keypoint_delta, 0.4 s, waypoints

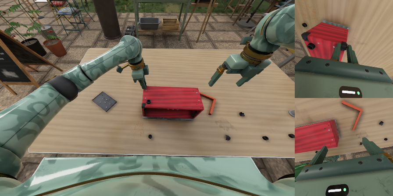R 331 314 279, 0 100 0, 100 0 0, 110. L -19 420 359, 22 97 -9, 6 8 99, 21. Base. Head 0 57. Camera 586, 0 84 54, 100 0 0

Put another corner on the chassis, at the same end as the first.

R500500500 L501499497499500496500501505 B500500500
